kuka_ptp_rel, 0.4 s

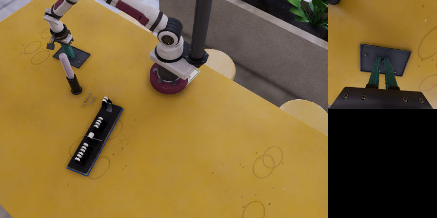R joints 65 54 82 -18 52 90, 186 -434 779, -6 0 -100, 24 -97 -1, 11. Camera 673 495 1875, -41 -32 -85, -62 79 0

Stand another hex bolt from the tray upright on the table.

PTP_REL {A1 -0.02, A2 0.59, A3 -0.41, A4 0.05, A5 -0.25, A6 0.11}
